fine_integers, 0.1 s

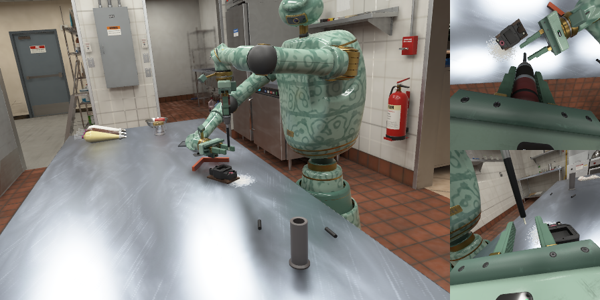R 433 -7 94, -48 88 0, 88 48 -1, 38. L 430 0 256, 1 0 -100, -29 -96 0, 34. Base. Camera 785 1241 480, -25 -93 -28, -96 28 -8
43333,-726,9380,-8414,-14040,-8281,3814,43009,32,25642,31081,-4542,200,3357,0,0,0

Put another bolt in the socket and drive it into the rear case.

43563,-494,9059,-8512,-14279,-8243,4762,42970,10,26357,31080,-4543,204,2357,-1,1,0
